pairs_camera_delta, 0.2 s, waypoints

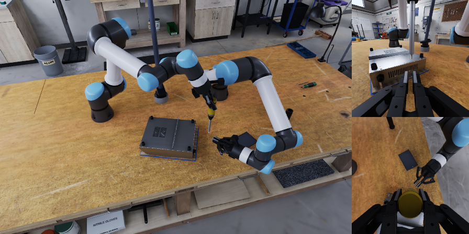R 176 -65 1035, 48 61 63, 5 69 -72, 36. L 222 128 1165, -76 -38 53, 65 -54 54, 8. Camera 999, -2 -73 -69

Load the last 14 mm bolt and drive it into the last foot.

R: position x=-18 y=-21 z=+20 rotation rx=-0.3 ry=+0.5 rz=-0.5 grip=-10 | L: position x=+16 y=+1 z=+4 rotation rx=-5.7 ry=+0.2 rz=-11.0 grip=+1
